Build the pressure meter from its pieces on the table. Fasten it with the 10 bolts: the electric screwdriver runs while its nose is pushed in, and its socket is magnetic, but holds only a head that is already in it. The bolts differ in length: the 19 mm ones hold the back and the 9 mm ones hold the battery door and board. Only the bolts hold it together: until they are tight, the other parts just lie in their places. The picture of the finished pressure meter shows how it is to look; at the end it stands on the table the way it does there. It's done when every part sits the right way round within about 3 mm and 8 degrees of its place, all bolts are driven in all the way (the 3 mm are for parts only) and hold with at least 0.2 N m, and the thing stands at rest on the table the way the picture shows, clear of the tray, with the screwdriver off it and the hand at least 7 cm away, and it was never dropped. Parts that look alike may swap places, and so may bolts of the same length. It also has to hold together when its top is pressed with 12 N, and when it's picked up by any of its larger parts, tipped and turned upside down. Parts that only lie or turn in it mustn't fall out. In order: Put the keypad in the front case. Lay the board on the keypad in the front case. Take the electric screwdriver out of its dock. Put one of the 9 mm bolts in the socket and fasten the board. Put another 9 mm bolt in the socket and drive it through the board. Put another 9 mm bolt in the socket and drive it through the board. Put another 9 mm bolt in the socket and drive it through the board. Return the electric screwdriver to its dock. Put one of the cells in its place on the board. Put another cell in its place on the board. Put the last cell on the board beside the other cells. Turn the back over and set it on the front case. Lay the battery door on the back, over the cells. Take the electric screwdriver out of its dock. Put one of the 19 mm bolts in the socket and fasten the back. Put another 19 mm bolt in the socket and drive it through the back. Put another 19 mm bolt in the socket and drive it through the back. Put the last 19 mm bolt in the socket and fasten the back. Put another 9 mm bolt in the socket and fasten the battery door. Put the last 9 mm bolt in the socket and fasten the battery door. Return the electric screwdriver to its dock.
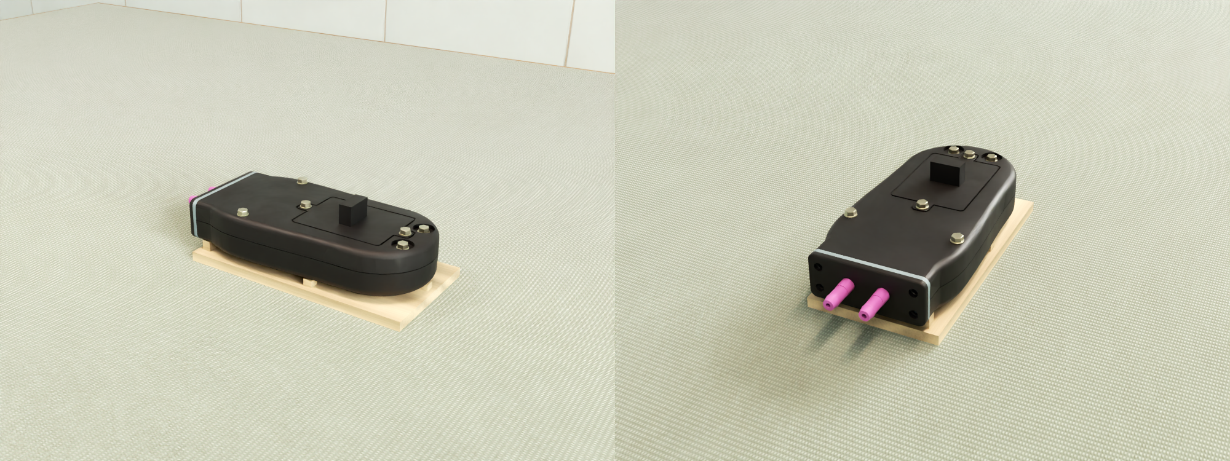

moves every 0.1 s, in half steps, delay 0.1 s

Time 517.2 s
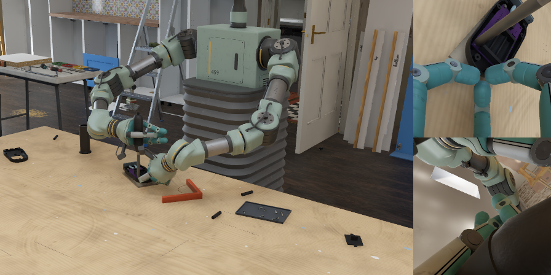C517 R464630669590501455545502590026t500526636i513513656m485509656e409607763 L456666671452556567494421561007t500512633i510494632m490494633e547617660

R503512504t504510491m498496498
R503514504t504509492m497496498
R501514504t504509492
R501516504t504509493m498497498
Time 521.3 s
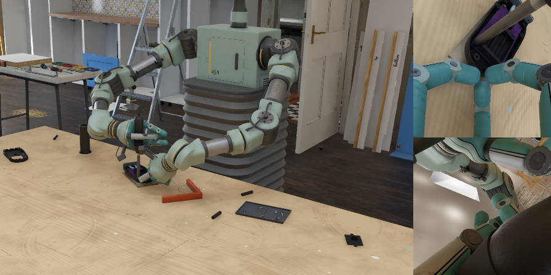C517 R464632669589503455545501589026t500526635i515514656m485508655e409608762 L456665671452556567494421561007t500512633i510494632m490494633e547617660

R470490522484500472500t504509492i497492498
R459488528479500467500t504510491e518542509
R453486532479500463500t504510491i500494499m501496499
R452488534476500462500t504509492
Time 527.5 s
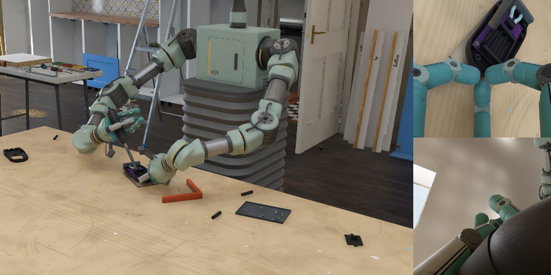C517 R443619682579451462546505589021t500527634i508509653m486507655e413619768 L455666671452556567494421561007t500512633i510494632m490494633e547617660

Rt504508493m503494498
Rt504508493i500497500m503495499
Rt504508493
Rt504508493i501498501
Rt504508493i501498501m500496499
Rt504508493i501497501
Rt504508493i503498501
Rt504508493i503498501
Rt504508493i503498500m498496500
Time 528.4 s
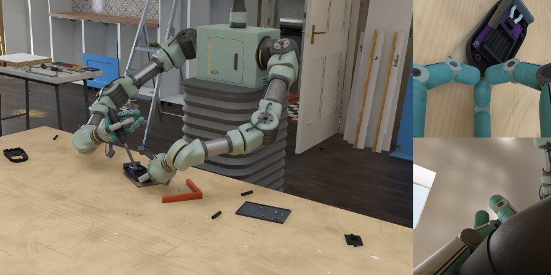C517 R443619682579451462546505589024t500527634i513513656m487507655e413619768 L455666671452556567494421561007t500512633i510494632m490494633e547617660

Rt504508493i503498500
Rt504508493i499496499
Rt504508493i499496499m500496500
Rt504508493i501496500m500496500
Rt504508493i500495499m499496500
Rt504509493i502496499
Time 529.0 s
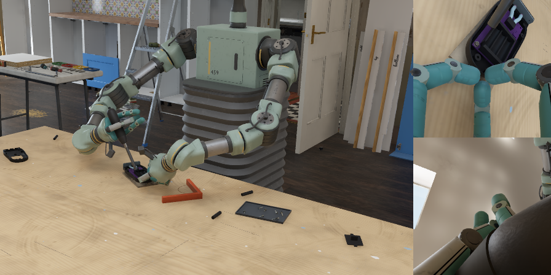C517 R443619682579451462546505589027t500527635i514514656m484508656e413619768 L455666671452556567494421561007t500512633i510494632m490494633e547617660

Rt504509493i500496499m500496499
Rt504509492i500495499
Rt504510491i502496499
Rt504510491i500495498
Rt504509492i502496499m500496500
Rt504510492i503497498
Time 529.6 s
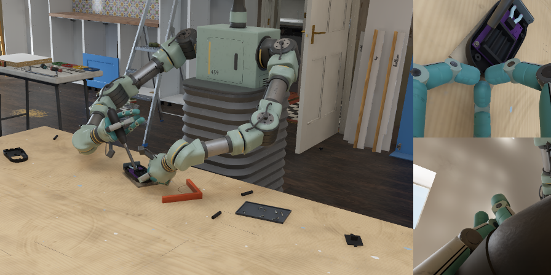C517 R443619682579451462546505589024t500526635i512512656m485508655e413619768 L455666671452556567494421561007t500512633i510494632m490494633e547617660

Rt504509492i503497498
Rt504509492i504498499
Rt504509492i502497500m500496499
Rt504508493
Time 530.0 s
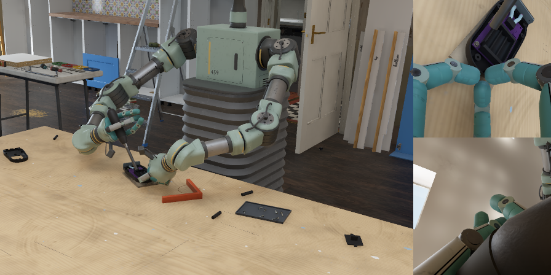C517 R443619682579451462546505589026t500527635i514512653m485508655e413619768 L455666671452556567494421561007t500512633i510494632m490494633e547617660

Rt504508493
Rt504508493i500498501m500497500
Rt504508493
Rt504508493
Rt504508493i499497500
Rt504508493m500496499
Rt504508493i501499500
Rt504508493i500498500m501496499
Rt504508493
Rt504508493i501498501
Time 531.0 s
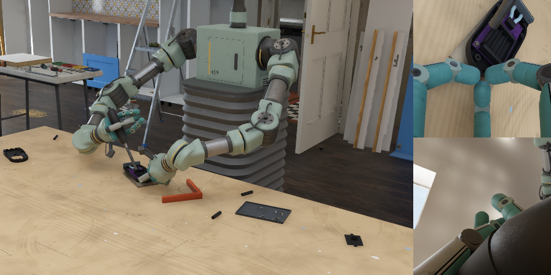C517 R443619682579451462546505589027t500527635i515514656m485508656e413619768 L455666671452556567494421561007t500512633i510494632m490494633e547617660

Rt504508493i500498500m500496500
Rt504508493i498496500
Rt504508493i496495499
Rt504508493m500496499 L506494499
Rt504508493m499496499 L512484489
Rt504508493i497495499m500495499 L524472475500498498500
Rt504508493i497495499 L539460460502492491500
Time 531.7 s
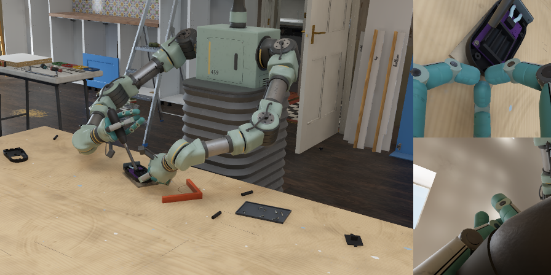C517 R443619682579451462546505589026t500527635i513513656m485508655e413619768 L457664669452556567493421561007t500512633i510494632m490494633e548616659

Rt504508493 L554456451508482478500
Rt504508493 L564466453515468460500
Rt504508493 L572480459519454443500
Rt504508493 L573492465523446432500
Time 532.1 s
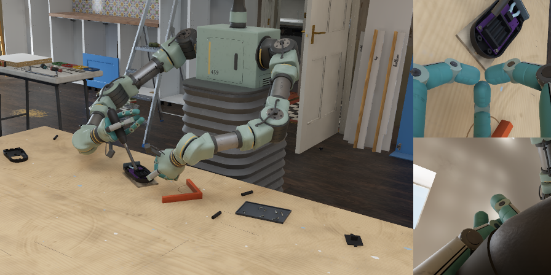C517 R443619682579451462546505589025t500527635i513513655m485507655e413619768 L465659662452560564473420554007t500512633i510494632m490494633e556612654

Rt504508493m500497500 L571496470527440428500
Rt504508493 L571498470527436428500
Rt504508493 L572498472525434430500
Rt504508493 L572498472521430431500
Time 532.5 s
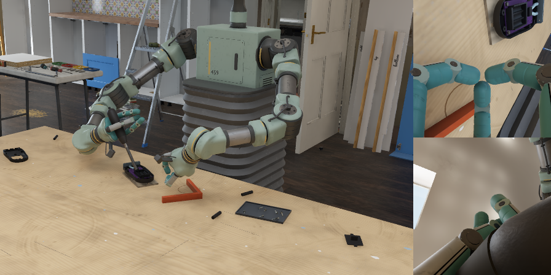C517 R443619682579451462546505589026t500527635i513513655m484508656e413619768 L477660657457570557427436524007t500512633i510494632m490494633e565608651

Rt504508493 L572498472521430433500
Rt504508493 L572500472519428433500
Rt504508493 L572500472520426435500
Rt504508493m502496499 L570498472518422437500
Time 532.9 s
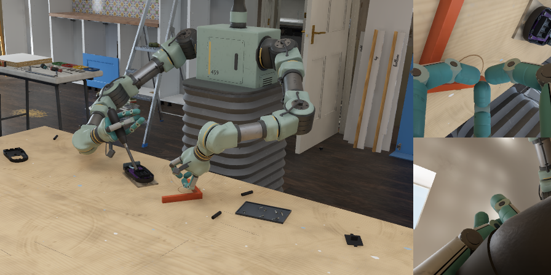C517 R443619682579451462546505589026t500527635i513513655m484508656e413619768 L488660652463578550407465486007t500512633i510494632m490494633e574603649

Rt504508493i498495498 L570498472517420440500e544484497
Rt504508493 L568496472515420442500
Rt504508493 L568498474514418444500
Rt504508493i497495498 L568498472512418445500
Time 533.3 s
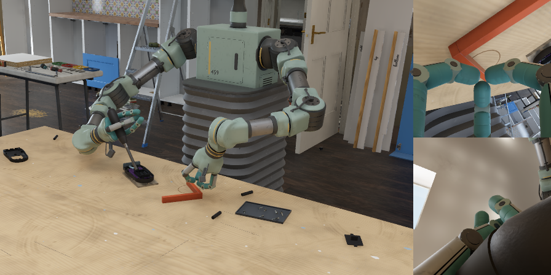C517 R443619682579451462546505589023t500527635i510511654m486508655e413619768 L497660647467584543414492450007t500512633i510494632m490494633e581601649

Rt504508493 L570498474510416447500
Rt504508493i498496499 L570498474508414449500
Rt504508493i500497500m500496499 L570498474507412454500
Rt504508493 L571498476505410454500
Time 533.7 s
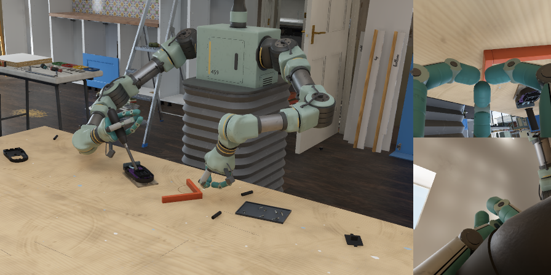C517 R443619682579451462546505589022t500527635i509510653m486508655e413619768 L508661643474590534445515418007t500512633i510494632m490494633e588598649

Rt504508493i500497501m499496500 L571498476504410456500
Rt504508493m499496500 L570500474502408459500
Rt504508493i500497500m499496500 L570500474501406461500
Rt504508493i502498501 L568502474499406464500
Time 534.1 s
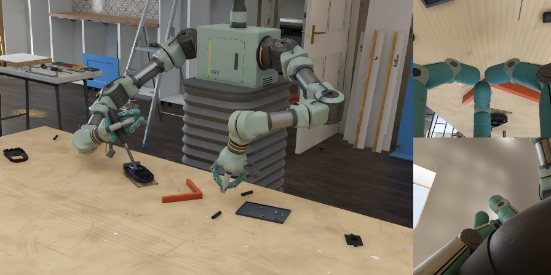C517 R443619682579451462546505589024t500527635i511511655m485508656e413619768 L519661638480595525493524403007t500512633i510494632m490494633e595596650

Rt504508493 L570500472497406466500
Rt504508493 L570500472496406468500
Rt504508493i500497500 L570498470494404471500
Rt504509493i498496499 L568498472493404473500
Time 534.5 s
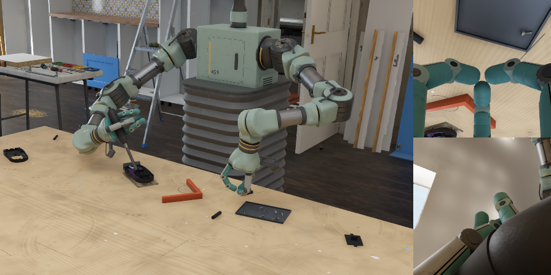C517 R443619682579451462546505589028t500527635i516515657m484508656e413619768 L530662633487598515544519412007t500512633i510494632m490494633e602595652

Rt504509493i498495499 L568500472491402475500
Rt504510491i499496499 L568500472488402478500
Rt504510491i498495499 L566504473488406480500
Rt504510491i497494499 L560512476489416484500
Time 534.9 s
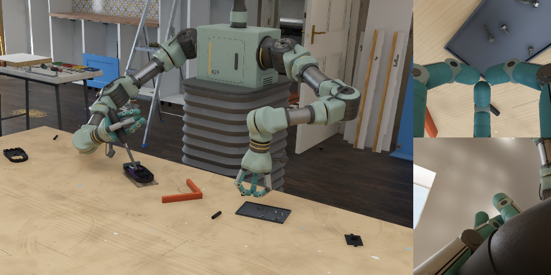C517 R443619682579451462546505589026t500526635i514514656m484508656e413619768 L541663628495600504586506450007t500512633i510494632m490494633e608594654

Rt504509492m501495499 L549522482491434487500
Rt504509492 L533532490494456491500
Rt504509492i498495499 L516534497
Rt504509493 L504524501
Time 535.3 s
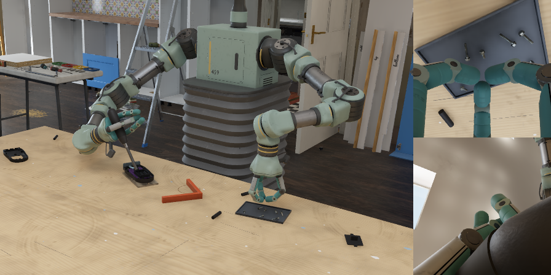C517 R443619682579451462546505589024t500527634i512512655m486507655e413619767 L547667626499600500596501472007t500512633i510494632m490494633e610596656

Rt504508493
Rt504509492 L500502502
Rt504509491
Rt504509492m499496500
Rt504508493
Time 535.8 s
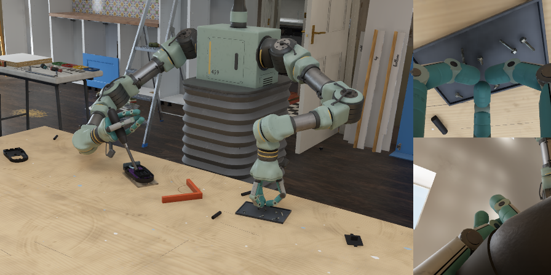C517 R443619682579451462546505589025t500527634i512512655m484508656e413619767 L547669626500600500596500473007t500512633i510494632m490494633e610597656

Rt505508493i500496499
Rt504509493m500496499
Rt504509493m499496499
Rt504509492i501497500m500496499
Rt504510491
Rt504510491m501496499
Rt504509492
Rt505509492
Rt504509492m501496499
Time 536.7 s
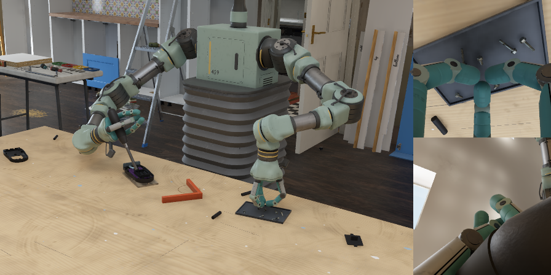C517 R443619682579451462546505589023t500527635i513512655m487507654e413619767 L547669626500600500596500473007t500512633i510494632m490494633e609597656

Rt504508493
Rt504508493i500497500
Rt504508493
Rt504508493i499496500
Rt504508493m500497500
Rt505508493i499496500
Rt505508493m499497500
Rt505508493i500496500m498497501
Rt505508493i501497500
Rt505508493m497498501
Rt505509492i497495499m501496499
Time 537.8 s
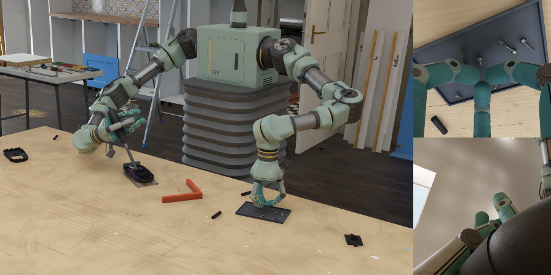C517 R443619682579451462546505589030t500527635i516514657m483509656e413619767 L547669626500600500596500473007t500512633i510494632m490494633e610597656

Rt505509492i496494499m503494499
Rt505509492m502495499
Rt505509493
Rt505508493m504493498
Rt505510491i497495498m505492498
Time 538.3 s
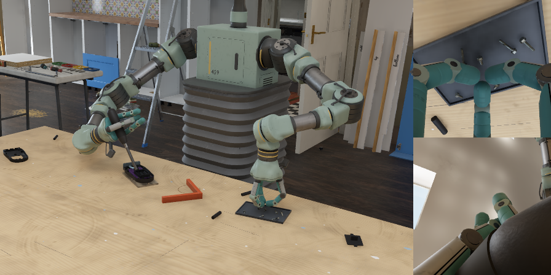C517 R443619682579451462546505589026t500525637i515514656m484509656e413619767 L547669626500600500596500473007t500512633i510494632m490494633e610597656

Rt504510491m499495499
Rt505510492i499496499
Rt505509492i499496498m497496499
Rt505510491i498495498m497495499
Rt504510491m498495498
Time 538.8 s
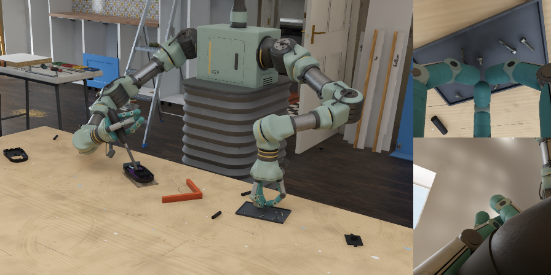C517 R443619682579451462546505589023t500527635i510511654m485509656e413619767 L547669626500600500596500473007t500512633i510494632m490494633e610597656

Rt505509492i499496499m497495498
Rt505508493m501494497
Rt505508493i501497500m498496498
Rt505508493m497498499
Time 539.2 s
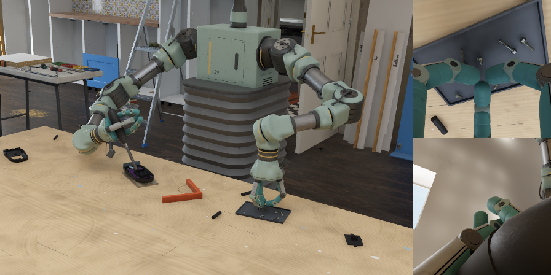C517 R443619682579451462546505589022t500527635i509510653m486506653e413619767 L547669626500600500596500473007t500512633i510494632m490494633e609597656

Rt505508493i502497501
Rt505508493m495499501
Rt505508493m498498501
Rt505508493 L501496504498498500500t500499500m501500500
Rt505508493i500497500m500498501 L501496506498488500500
Rt505508493 L504496509498476500500i499500499m501501499
Rt505508493i501497501 L505498513500464500500t500497498i496502497m504503497
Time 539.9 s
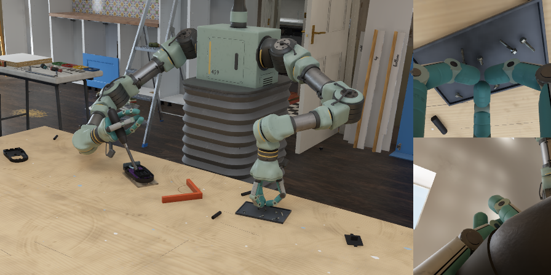C517 R443619682579451462546505589024t500527635i511511654m483508655e413619767 L547669626499600500597500475006t500511633i510494632m490494633e610597656

Rt505508493i502498501m501497500 L507502517500460500500t500495497i493504496m506504496
Rt505508493i502498501 L505512513500466500500t500495497i494504496m507504496
Rt505508493i497496499 L504518509500478500500t500501501i502499502m498499502
Rt505508493i495494498 L501516506500488500500
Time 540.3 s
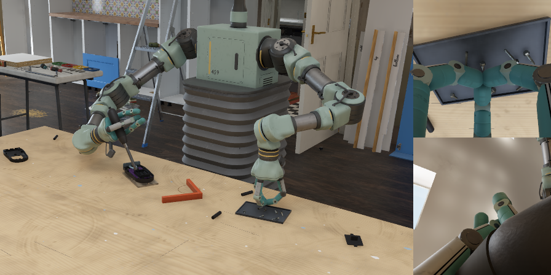C517 R443619682579451462546505589028t500527635i515514656m483509656e413619767 L548670628500600500600500495000t500509631i507496631m493497631e611598657

Rt505508493i498495499
Rt505508493i501497500m502496500
Rt505508493
Rt505508493i502498500
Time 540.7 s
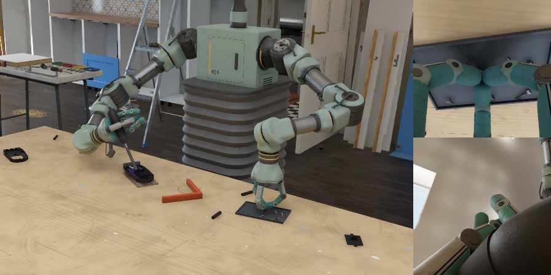C517 R443619682579451462546505589028t500527635i514513656m482510656e413619767 L548672628500600500600500498003t500510632i509495632m491495633e611599657

Rt505508493i502498500m501496499
Rt505509493i501497500m503495499
Rt505509493i499496499m505494498 Lt500496500i497502500m504502500
Rt505510491i498495499 L500498502i496502500
Rt504510491i497495499 L502502502t500496500i496502500m505502500
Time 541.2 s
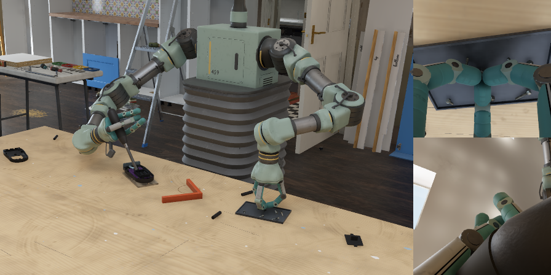C517 R443619682579451462546505589026t500523638i514513656m483510656e413619767 L548672628500600500600500497001t500508632i508496632m493496633e611599657

Rt504510491 L502504502t500499499i498501499m502501498
Rt505509492m503493498 L500506502t500496497i495503496m506503495
Rt505509492i499496499m502494498 L500504502t500494496i492505494m508505493
Rt505509492m499495499 L500504502t500493496i492505494m509505494
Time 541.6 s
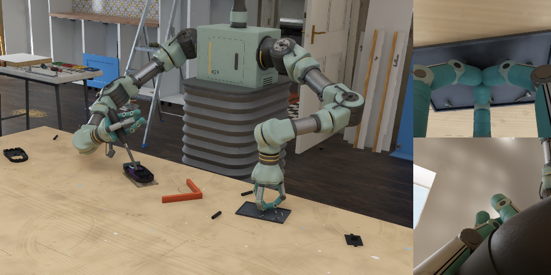C517 R443619682579451462546505589024t500527635i513513655m486508656e413619767 L548673628500600500600500498000t500507633i507496633m493496633e611599657

Rt505510492m499495499 L498504502i492505494m509505494
Rt505508493i499496500m498495498 L496506503m508505494
Rt505509492i499496499 L492508502t500497498i495503496m506503496
Rt505510491i500496500m498495498 L489508498
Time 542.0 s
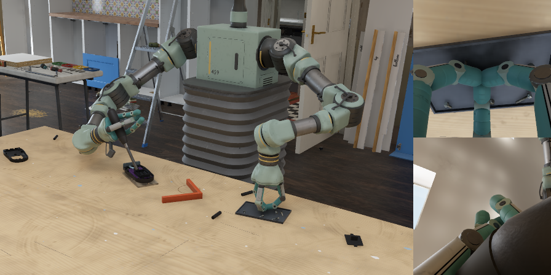C517 R443619682579451462546505589023t500526636i512512655m487508655e413619767 L548673628499600499600501498000t500506632i506496633m494496633e610600657

Rt505509492m498495497 L485508495
Rt505508493m496497499 L482504493t500497499i496503498m504503497
Rt505508493m494499501 L483498495t500499499i498501499m501501499
Rt505508493m491501502 L487488498t500501500i501500500m499499500
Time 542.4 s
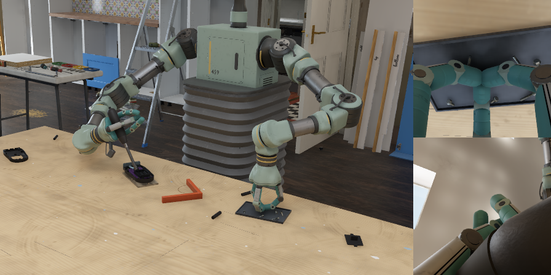C517 R443619682579451462546505589024t500527635i513512655m486505652e413619767 L545673627499600499600501498000t500507632i507496632m494496633e608601656

Rt505508493m498498501 L494478499t500502500i502499500m498499500
Rt505508493 L498468502t500504500i503498500m496498500
Rt505508493m502496500
Rt505508493 L501480504
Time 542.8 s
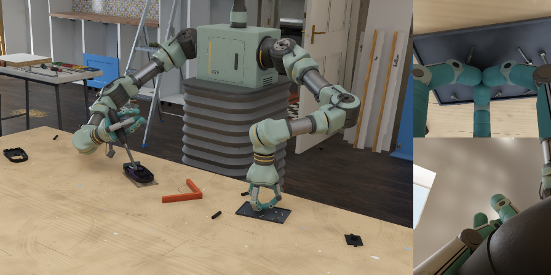C517 R443619682579451462546505589026t500527635i513512655m484507654e413619767 L544671626500600500600500498004t500510632i509495633m491495633e608599656

Rt505508493m498500501
Rt505508493m499499501
Rt505508493
Rt505508493i500496499m501497500
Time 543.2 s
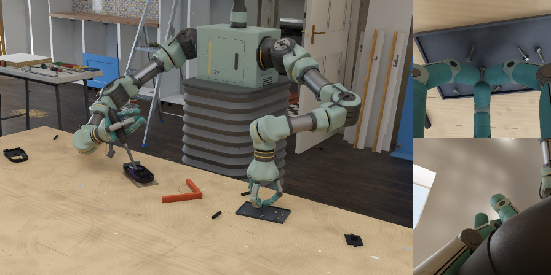C517 R443619682579451462546505589027t500527635i513512655m482509656e413619767 L544669626500600500600500497007t500512632i510494633m489494633e608599656

Rt505508493m504496499
Rt505508493m505495499
Rt505508493i500497500
Rt505508493i499496500m504494498
Rt505508493i499497500m502495499
Rt505508493i500497500m502495499
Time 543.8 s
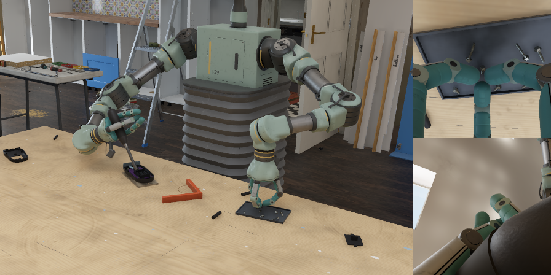C517 R443619682579451462546505589026t500527635i514513656m486508655e413619767 L544669626500600500600500498007t500512632i510494633m489494633e608599656

Rt505508493m502495499
Rt505508493
Rt505508493i500497500
Rt505508493
Rt505508493i499497499 L498488502
Rt505508493i499497499 L498476500
Rt505508493i499497499m501494499 L495470495
Rt505508493i499497500 L491474487
Rt505508493 L491490487
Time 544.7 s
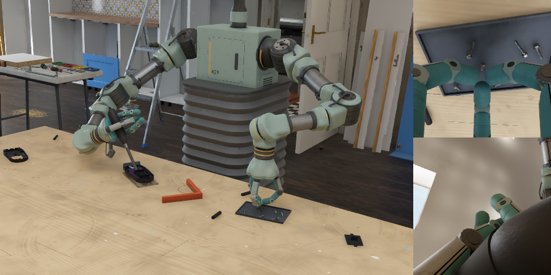C517 R443619682579451462546505589025t500527635i513512655m485508655e413619767 L544667626500600500600500497007t500512632i510494633m489494633e608597655

Rt505508493 L494510491
Rt505508493 L497516496
Rt505508493i499497499
Rt505508493m501496499
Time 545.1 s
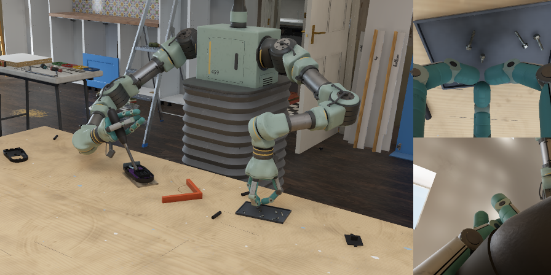C517 R443619682579451462546505589025t500527635i513513656m485507655e413619767 L543668624500600500600500497007t500512632i510494633m489494633e606598655

Rt505508493i499497499
Rt505508493
Rt505508493i499497500
Rt505508493i499496500
Rt505508493
Rt505508493i499497500m500497499
Rt505508493
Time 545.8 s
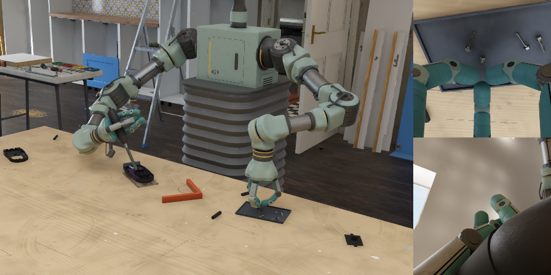C517 R443619682579451462546505589026t500527635i513514656m485507655e413619768 L543668624500600500600500498007t500512632i510494633m489494633e606599655

Rt505508493i501497500m501496499
Rt505508493i498495499m502496499
Rt505508493
Rt505508493i499495499m502496499
Rt505508493i501496499
Rt505508493i500496499
Rt505508493 L500498502
Rt505508493i499496499m501496500 L498504502500504498500
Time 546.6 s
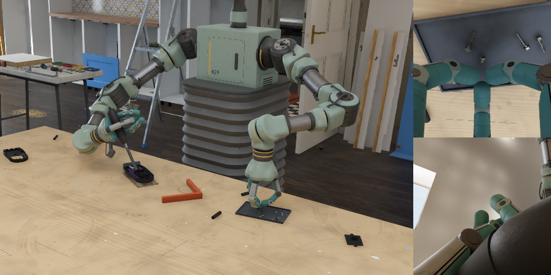C517 R443619682579451462546505589023t500527635i512512655m487507654e413619768 L543668624500600500600500497007t500512632i510494633m489494633e606599655

Rt505508493 L498512500500508498500
Rt505508493i499496499m500497500 L496520501500512500500
Rt505508493m498498500 L498524500500512500500
Rt505508493 L498524500500512500500
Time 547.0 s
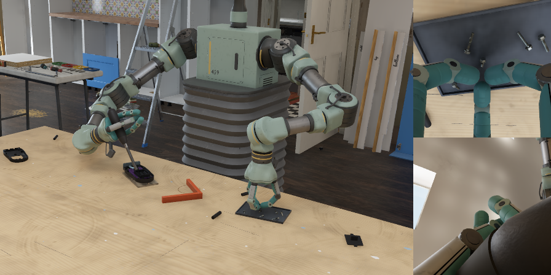C517 R443619682579451462546505589023t500527635i510510654m485508655e413619767 L542671624500600500600500493007t500512632i510494633m489494633e605600655

Rt505508493m499498500 L500520500
Rt505508493i501497500 L500516502
Rt505508493i501497501m500497500 L500512502
Rt505508493 L500508502
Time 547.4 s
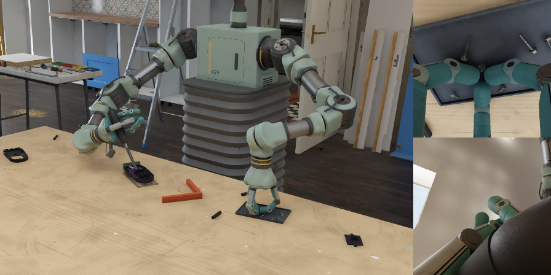C517 R443619682579451462546505589025t500527635i511511655m483509656e413619768 L542675624500600500599500489007t500512632i510494633m490494633e604601655

Rt505508493i501497501m501496500
Rt505508493i502498501m502495499
Rt505508493i502498500m501495499 L501502504
Rt505509493i499496499m501496500 Lt500499500i499501499m501501499
Rt505509493i495494498m502495499 Lt500497498i496503497m505502497
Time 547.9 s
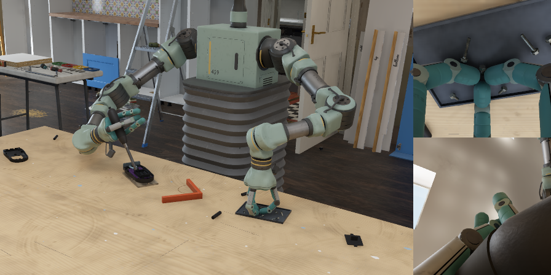C517 R443619682579451462546505589028t500527635i515514656m483509656e413619767 L542675624500600500599500489007t500511632i510494632m490494632e604602655

Rt505510491i500496499m503494499 Lt500495497i493504495m507504495
Rt505510491i495493498 Li493504496m507504496
Rt505510491i502497500 Lt500498499i496502498m503502498
Rt505510491m501495499 Lt500499500i498501499m501500500
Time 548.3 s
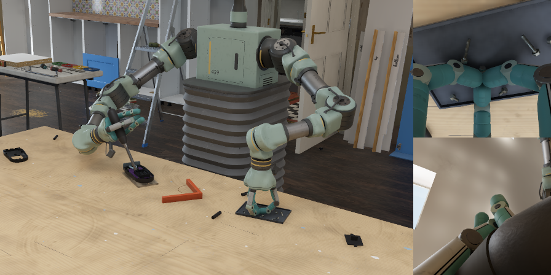C517 R443619682579451462546505589025t500526636i511512655m483509656e413619767 L542675624500600500599500489000t500508630i507496630m494497630e604602655

Rt505509492i504498500
Rt505510492i503497499m501495499 Lm501501500
Rt505509493i503497499m503494499 Lt500499500
Rt505509492i503497499
